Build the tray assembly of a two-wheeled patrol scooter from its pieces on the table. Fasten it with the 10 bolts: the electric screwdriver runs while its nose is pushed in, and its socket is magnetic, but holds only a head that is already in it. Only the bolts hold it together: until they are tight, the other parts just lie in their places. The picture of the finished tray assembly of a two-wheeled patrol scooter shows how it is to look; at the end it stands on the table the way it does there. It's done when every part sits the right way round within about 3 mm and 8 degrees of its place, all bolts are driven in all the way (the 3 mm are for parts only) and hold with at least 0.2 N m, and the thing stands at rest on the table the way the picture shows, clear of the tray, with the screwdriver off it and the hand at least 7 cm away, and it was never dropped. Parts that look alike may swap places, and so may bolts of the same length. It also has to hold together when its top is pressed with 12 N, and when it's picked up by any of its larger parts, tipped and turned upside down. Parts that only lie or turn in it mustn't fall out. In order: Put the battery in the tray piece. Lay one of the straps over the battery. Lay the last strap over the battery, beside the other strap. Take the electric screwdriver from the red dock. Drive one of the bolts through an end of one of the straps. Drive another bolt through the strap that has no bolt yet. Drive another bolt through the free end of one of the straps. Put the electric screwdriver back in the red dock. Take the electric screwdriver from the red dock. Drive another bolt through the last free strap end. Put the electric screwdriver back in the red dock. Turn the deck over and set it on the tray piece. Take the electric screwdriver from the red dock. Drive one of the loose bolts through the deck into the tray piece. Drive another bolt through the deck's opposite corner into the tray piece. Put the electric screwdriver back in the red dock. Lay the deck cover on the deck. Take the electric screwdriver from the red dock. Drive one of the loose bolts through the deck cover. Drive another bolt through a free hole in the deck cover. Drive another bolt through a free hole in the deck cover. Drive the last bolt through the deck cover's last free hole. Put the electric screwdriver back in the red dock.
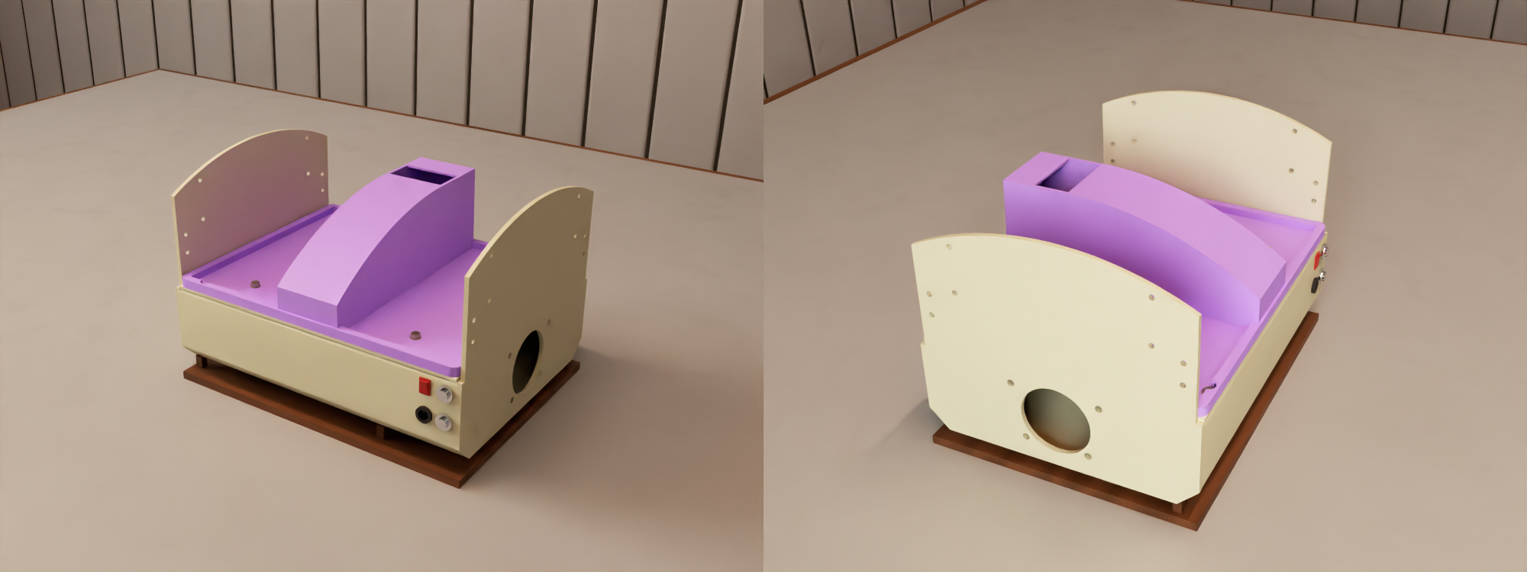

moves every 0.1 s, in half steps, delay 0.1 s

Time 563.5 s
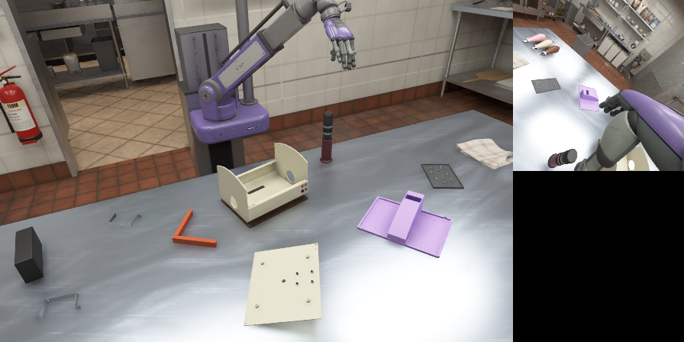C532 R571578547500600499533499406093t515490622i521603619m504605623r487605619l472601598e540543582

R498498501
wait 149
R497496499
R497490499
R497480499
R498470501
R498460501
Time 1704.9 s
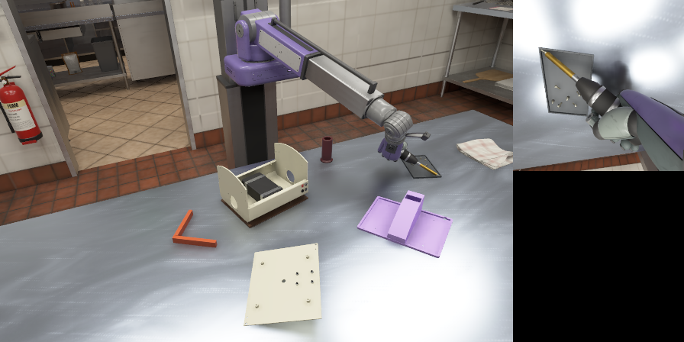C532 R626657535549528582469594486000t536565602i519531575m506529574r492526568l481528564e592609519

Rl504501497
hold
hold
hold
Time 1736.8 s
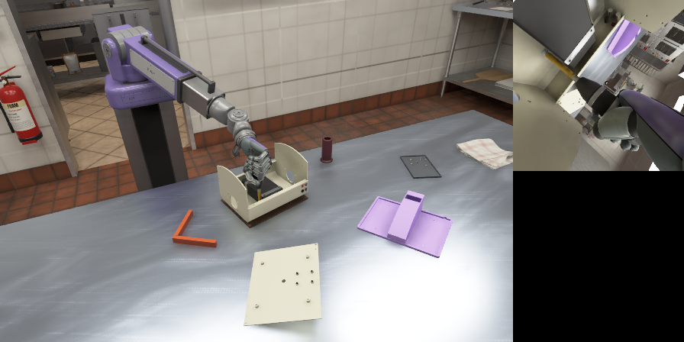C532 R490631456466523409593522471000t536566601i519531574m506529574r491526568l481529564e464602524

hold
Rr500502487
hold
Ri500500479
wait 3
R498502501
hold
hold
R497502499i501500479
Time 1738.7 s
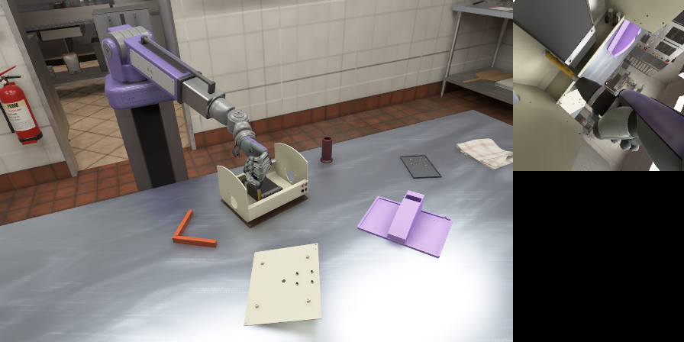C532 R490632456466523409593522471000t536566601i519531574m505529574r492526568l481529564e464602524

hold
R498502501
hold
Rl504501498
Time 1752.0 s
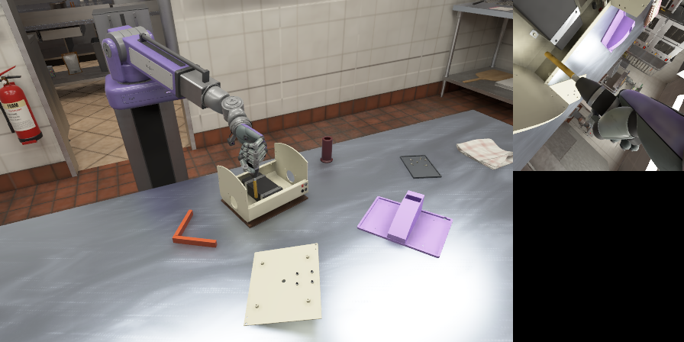C532 R488618454466522409593522471000t537565602i519531574m506529574r492526568l481529564e461590523

R498468501
R498466501
R497466499
R499468503
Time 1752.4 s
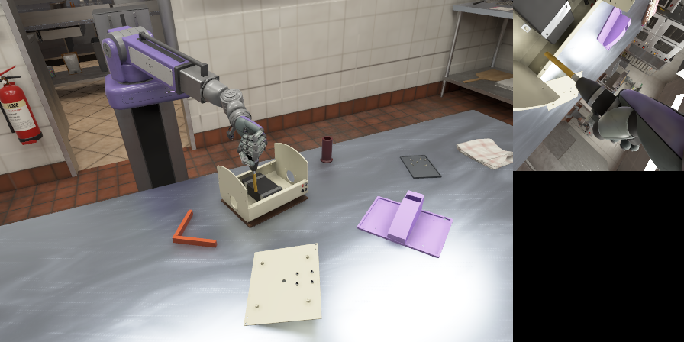C532 R488612454466522409593522471000t537565602i519531574m506529574r492526568l481529564e461585523

R502468506
R510466516500498500500
R518466523
R528464533499496498500
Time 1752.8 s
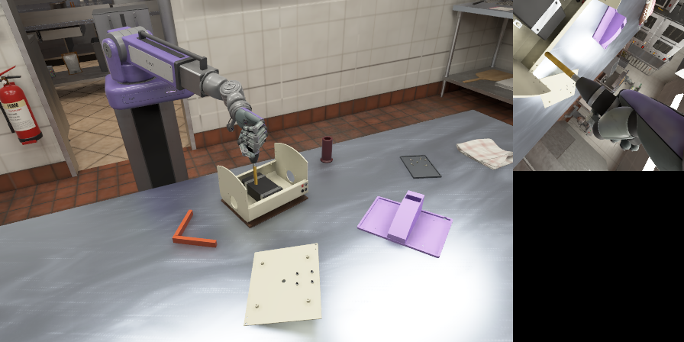C532 R490606456467522408593522471000t537565602i519531574m506529574r492526568l481529564e463580526

R536462543499494498500i501500479
R543460551502492499500
R549456557502492499500
R555452562500492500500
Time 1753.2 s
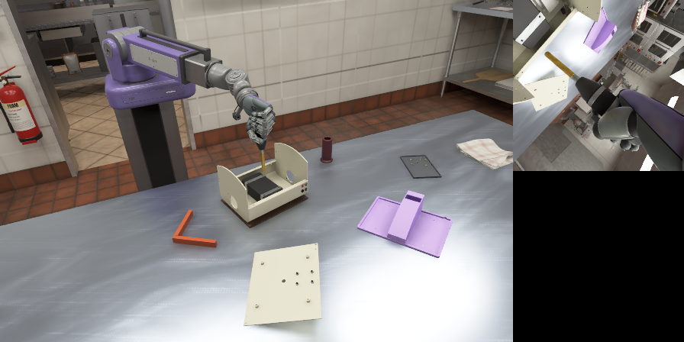C532 R498599465471522407594522475000t537565602i519531574m506529574r492526568l481529564e468574533

R559450567500490500500
R559448569500490500500
R556450565500490500500
R555458562500490500500m499500499
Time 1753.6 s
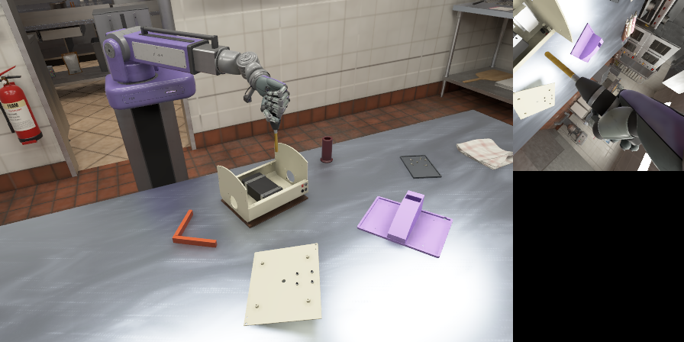C532 R510589478476521405596522481000t537565602i519531574m506529574r492526568l481529564e475566543

R553468558499492498500
R553482558499492498500r499502487
R553496558500492500500i500500479m500500499
R555510562500490500500
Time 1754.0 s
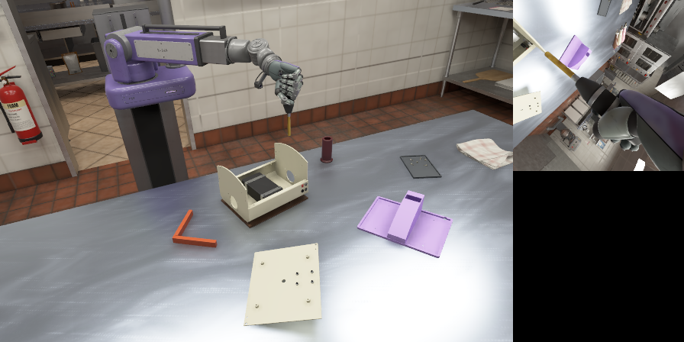C532 R522584490482520404597522487000t537565602i519531574m505529574r492526568l481529564e483564552

R557520567500490500500
R560528570502490499500m501500499
R564530576502490499500
R569532578502488499500
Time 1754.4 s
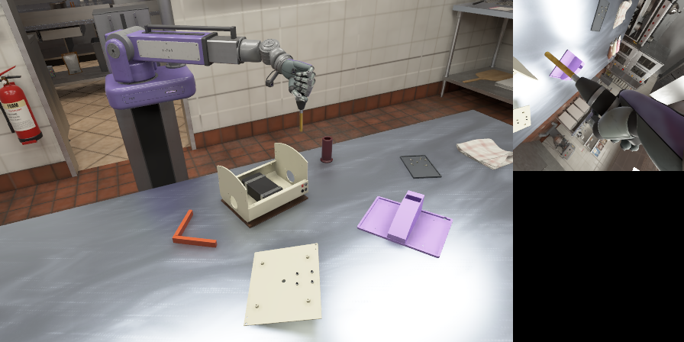C532 R534589503488520403597522493000t537565602i519531574m505529574r491526568l481529564e491568562

R569534578500488500500
R569534578500488500500
R571534579500488500500
R567534572502488499500
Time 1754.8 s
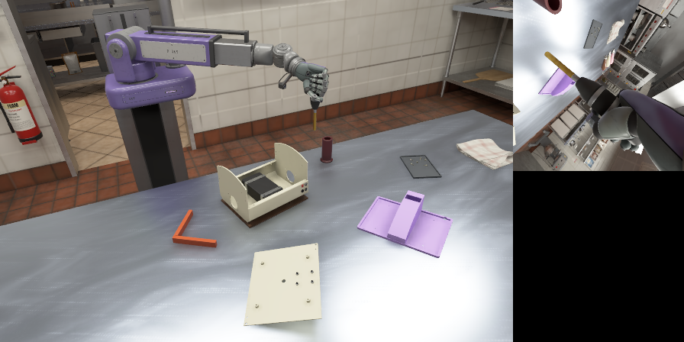C532 R549597519496519402597522500000t537565602i519531574m506529574r491526568l481529564e502575574

R558534565502488499500r500502487
R545530550i501500479
R529524537502494499500
R516514522
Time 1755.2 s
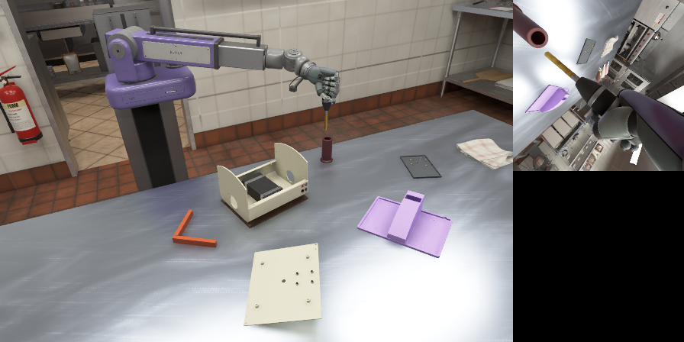C532 R561604531502519402597522506000t537565602i519531574m506529574r492526568l481529564e509581581

hold
Rt496510494
hold
hold
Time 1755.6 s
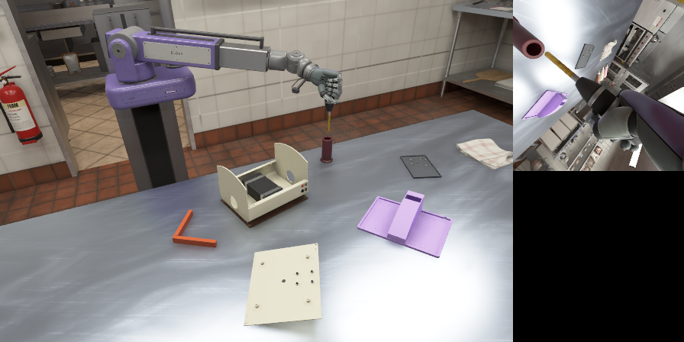C532 R562605533503519402597522507000t536565602i519531574m506529574r492526568l481529564e510582582

hold
Rt497510494
Rm499499498
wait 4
R498498501501500502500i500500479m501500499
hold
hold
R497496499502500499500t498510493
hold
hold
hold
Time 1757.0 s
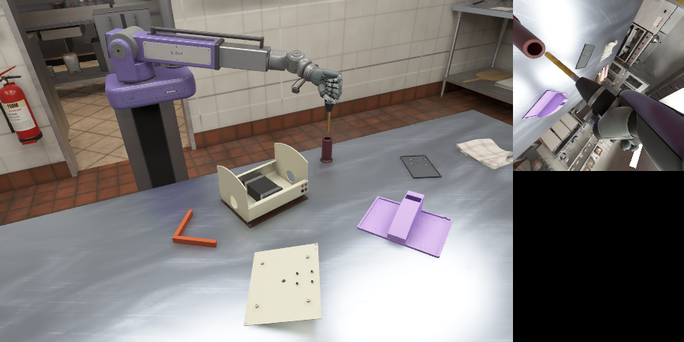C532 R562605533503519402597523507000t537565602i519531574m506529574r492526568l481529564e510581582

hold
Rm500501499
hold
Ri501500479
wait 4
Rm500500499
hold
hold
Rm500499498
Rr499501487
Rt497510494
hold
R496500501l504502497
R496504499
R493512498
R492524494m500500499r500501487
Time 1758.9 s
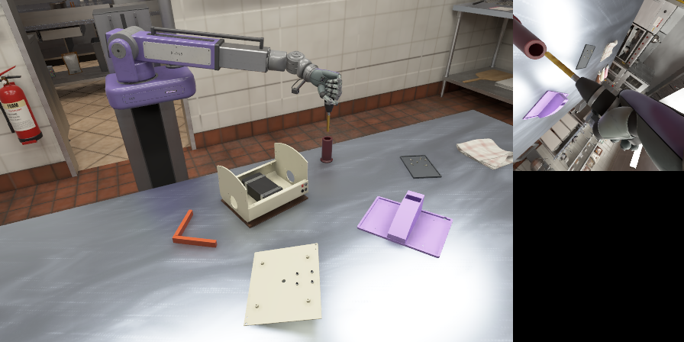C532 R562607532503519402597523507000t537565602i519531574m506529574r491526568l481529564e510583582

R492536494
R494548496
R495556497
R496560499i500500479l504501497
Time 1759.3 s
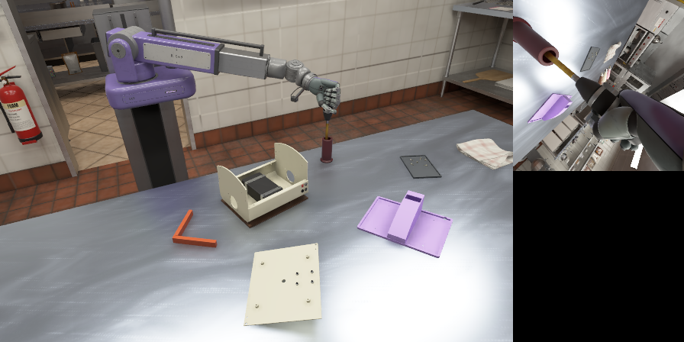C532 R561616532503519402597523507000t537565602i519531574m506529574r492526568l481529564e509591581

R496560501
R498552501
R498542501
R497530499
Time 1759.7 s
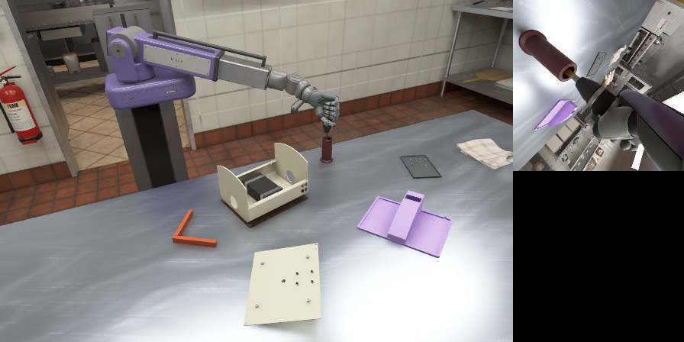C532 R561628532503519402597523507000t537565602i519531574m506529574r492526568l481529564e509601581

R498516501
hold
R496500501t496510494
hold
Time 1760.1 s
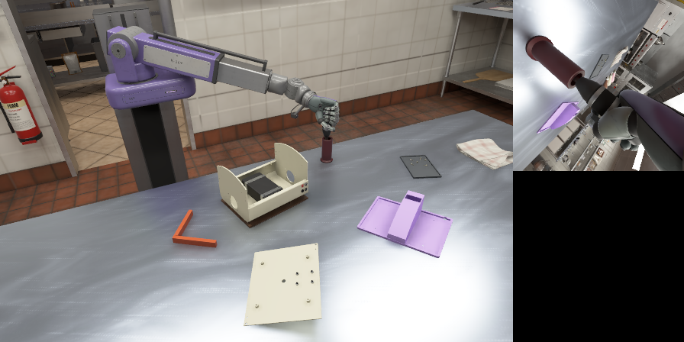C532 R561630532503519402597523507000t537565602i519531574m506529574r492526568l481529564e509603581

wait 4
Rl504500497
hold
hold
R498500501t497510494i501500479
R499502498
R499504498l504501497
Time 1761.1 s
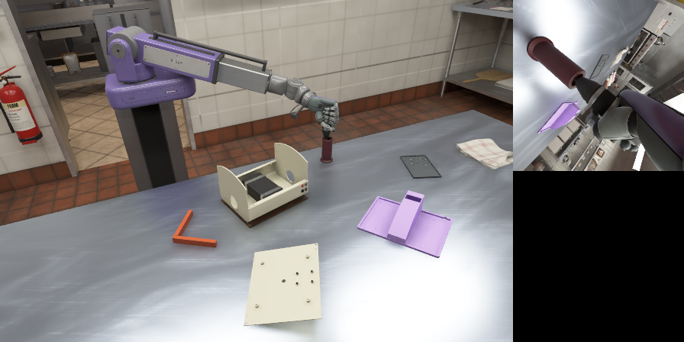C532 R561631532503519402597523508000t536565603i519531574m506529574r492526568l481528564e509603581

R498506501t498510493
R498508501r500502487
R498508501
R498496501
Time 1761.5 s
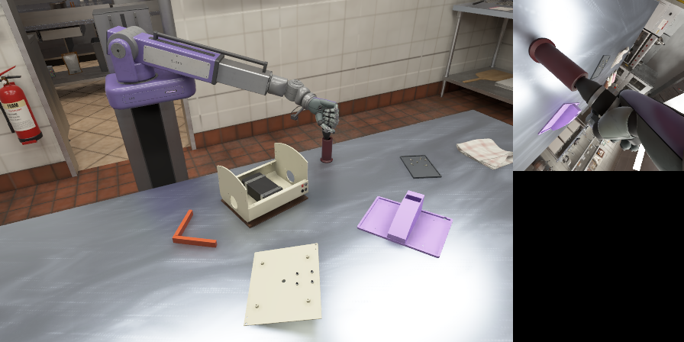C532 R561632531503520402597523508000t537565602i519531574m506529574r492526568l481528564e510604581

R498496501
hold
Rl504502497
hold
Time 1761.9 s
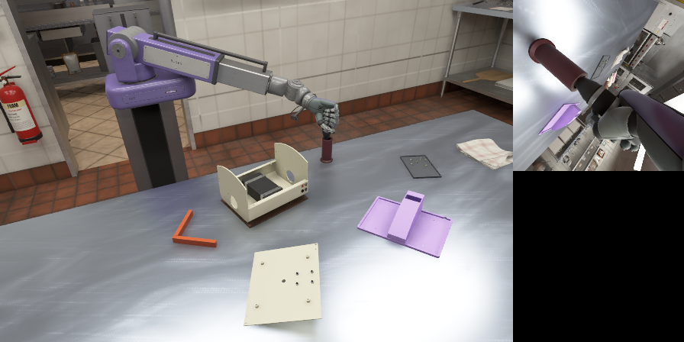C532 R561632532503519402597523508000t537565602i519531574m506529574r492526568l481529565e509604581

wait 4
Rr499501487
R499498498l504501497
R500498494m499501499
R501498491
R504498494
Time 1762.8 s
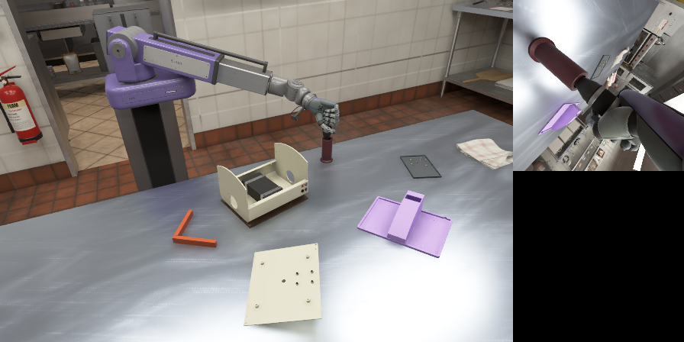C532 R561632531503519402597523508000t537565602i519531574m505529574r492526568l481529565e510604580

R504498501m500500499
R503498508
R499498509
R494498508m501499499
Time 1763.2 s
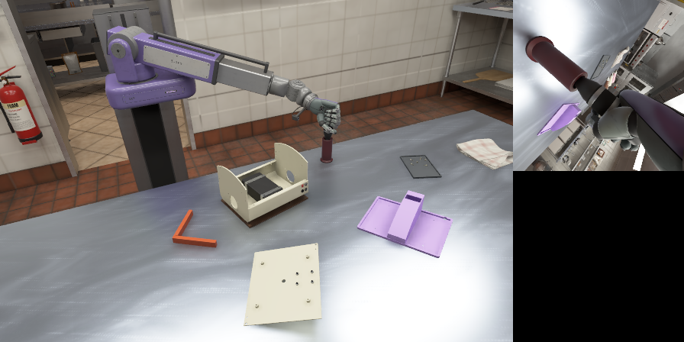C532 R562632531503519402597523507000t537565602i519531574m505529574r492526568l481529565e511604581

R492500507
R491500505
R491498505
R490498501
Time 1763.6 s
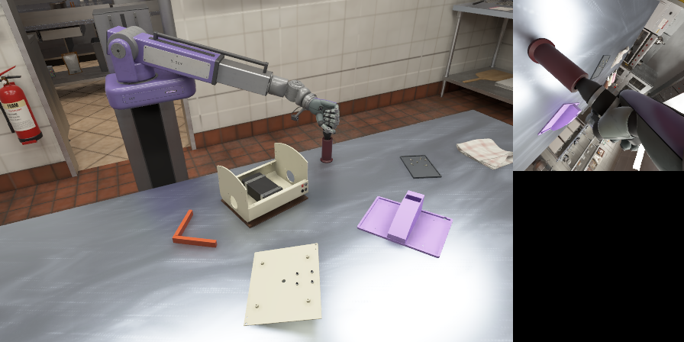C532 R561632532503519402597522507000t537566602i519531574m506529574r492526568l481529564e510605581

R489498499r500502487
R490498497t497509494i500500479
R492498496
R496498493
